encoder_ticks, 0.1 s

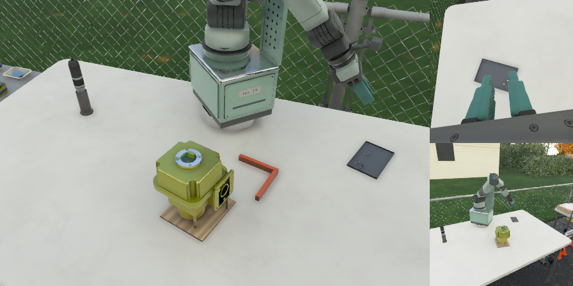R joints -57 38 61 132 51 -11 87, -212 390 255, -50 39 -77, 62 78 0, 23. Camera 514 995 810, -32 -69 -65, -91 42 0
1400,2485,2743,3551,2631,1922,3035,23

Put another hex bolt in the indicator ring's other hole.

1363,2474,2720,3535,2715,1932,2971,23
